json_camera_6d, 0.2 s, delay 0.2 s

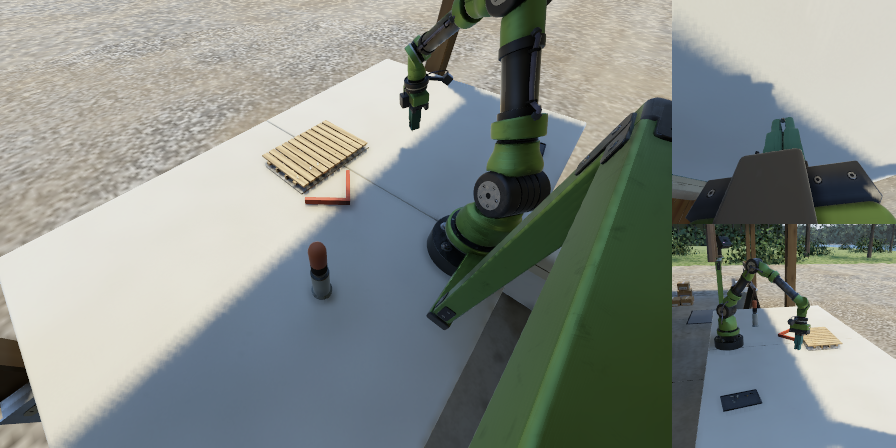R 266 -338 816, 22 55 80, -15 -80 59, 6. Camera 1297, 0 -59 -80
{"arm": {"position": [0.266, -0.338, 0.816], "rotation": [-0.964, 0.248, 0.095, -0.147, -0.796, 0.587], "gripper": 0.006}}

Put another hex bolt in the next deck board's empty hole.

{"arm": {"position": [0.166, -0.317, 0.799], "rotation": [-0.989, 0.134, -0.065, -0.147, -0.798, 0.584], "gripper": 0.000}}
